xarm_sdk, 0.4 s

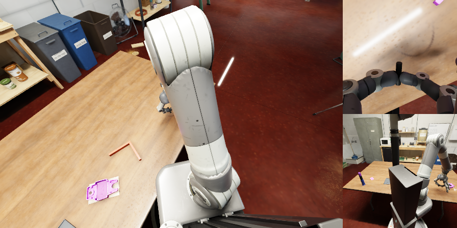R 507 54 87, -2 0 -100, 25 -97 0, 2, tips 0 -16 158, 30 106 171, 0 10 160, -30 105 171. Base. Camera 10 143 778, 56 -11 -82, -19 -98 0
arm.set_servo_cartesian([507.0, 54.1, 86.8, -179.9, 0.9, 14.3])
arm.set_gripper_position(12)
arm.move_thumb(0.0, -15.6, 157.6)
arm.move_index(30.3, 105.6, 171.2)
arm.move_middle(0.0, 9.8, 159.9)
arm.move_ring(-30.3, 104.9, 170.6)
base.move(0.0, 0.0, 0.0)

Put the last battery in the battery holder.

arm.set_servo_cartesian([591.4, 38.6, 86.6, -179.6, 2.3, 38.1])
arm.set_gripper_position(0)
arm.move_thumb(0.0, -13.1, 156.4)
arm.move_index(30.3, 105.4, 171.3)
arm.move_middle(0.0, 6.2, 157.6)
arm.move_ring(-30.3, 105.0, 170.5)
